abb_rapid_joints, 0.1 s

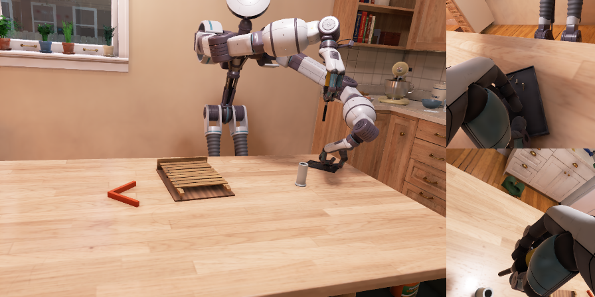R joints 109 9 -74 67 51 -96 66, 883 79 381, -14 -3 -99, 96 -25 -13, 19, tips 22 39 153, 34 78 154, 9 80 154. L joints 84 39 -79 63 108 -92 -103, 687 290 7, -15 10 -98, 58 81 0, 1, tips 24 -43 133, 27 -74 135, 9 -55 93. Torso joints 488. Base. Camera 2050 -702 539, -91 30 -29, 29 96 8
T_ROB_R: MoveAbsJ [108.9,8.6,-73.7,67.4,51.5,-95.9,65.6], vmax, fine, tool0;
T_ROB_R: g_MoveTo 19.3;
T_ROB_R: Set_thumb [21.9,39.0,152.6];
T_ROB_R: Set_index [33.6,77.5,154.4];
T_ROB_R: Set_middle [8.8,79.9,153.7];
T_ROB_L: MoveAbsJ [83.6,39.3,-79.2,62.8,108.1,-91.7,-103.0], vmax, fine, tool0;
T_ROB_L: g_MoveTo 0.9;
T_ROB_L: Set_thumb [23.9,-42.9,133.2];
T_ROB_L: Set_index [27.0,-73.7,135.2];
T_ROB_L: Set_middle [8.7,-54.6,92.8];
Set_torso [488.4];
Set_base [0.0,0.0,0.0];

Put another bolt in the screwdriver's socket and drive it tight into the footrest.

T_ROB_R: MoveAbsJ [108.9,8.6,-73.6,67.4,51.5,-96.0,65.6], vmax, fine, tool0;
T_ROB_R: g_MoveTo 4.8;
T_ROB_R: Set_thumb [21.9,62.0,144.6];
T_ROB_R: Set_index [32.0,69.0,151.4];
T_ROB_R: Set_middle [8.3,66.2,147.8];
T_ROB_L: MoveAbsJ [83.3,39.2,-79.2,62.4,107.9,-91.5,-103.4], vmax, fine, tool0;
T_ROB_L: g_MoveTo 0.7;
T_ROB_L: Set_thumb [24.1,-43.6,133.3];
T_ROB_L: Set_index [27.1,-73.1,135.1];
T_ROB_L: Set_middle [8.8,-54.6,93.0];
